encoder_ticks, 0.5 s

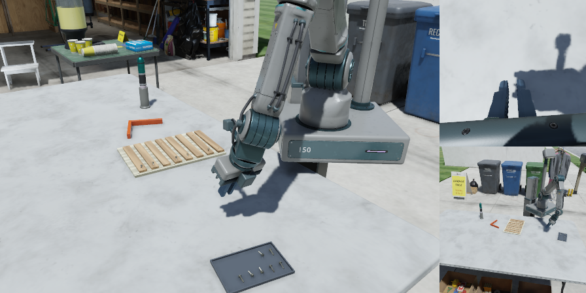R joints 23 38 -8 121 -37 37 -34, 353 -283 69, -34 -31 -89, -60 80 -5, 11. Torso joints 509. Base. Camera 1093 -254 556, -89 -5 -44, -6 100 0
2312,2477,1954,3423,1627,2465,1666,11,509,0,0,2048

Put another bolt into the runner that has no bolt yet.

2157,2633,1984,3152,1692,2793,1727,17,509,0,0,2048
